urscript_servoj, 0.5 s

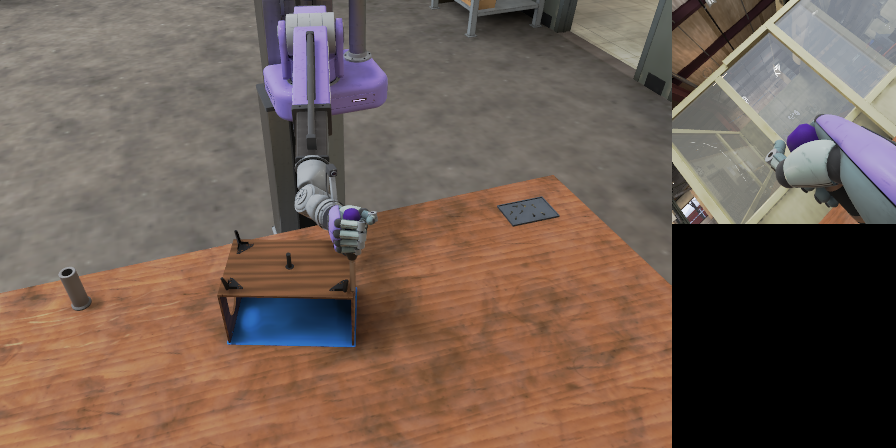R joints 15 76 128 136 -39 -54, 826 -73 354, 65 75 11, 71 -65 27, 0, tips 36 65 102, 19 31 73, 6 29 74, -8 26 70, -20 27 70. Torso joints 695. Base. Camera 1567 -364 1031, -74 20 -64, 29 96 -3
servoj([0.2621, 1.3242, 0.128, 2.3692, -0.6851, -0.9487])
rq_move(255)
set_thumb([0.036, 0.065, 0.102])
set_index([0.019, 0.031, 0.073])
set_middle([0.006, 0.029, 0.074])
set_ring([-0.008, 0.026, 0.070])
set_little([-0.020, 0.027, 0.070])
set_torso([0.695])
set_base([0.000, 0.000, 0.0000])

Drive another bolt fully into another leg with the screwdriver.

servoj([0.2583, 1.3181, 0.129, 2.3931, -0.6836, -0.9602])
set_thumb([0.034, 0.071, 0.098])
set_index([0.020, 0.030, 0.060])
set_middle([0.005, 0.028, 0.073])
set_ring([-0.008, 0.029, 0.053])
set_little([-0.016, 0.027, 0.053])
set_base([0.000, 0.000, 0.0001])
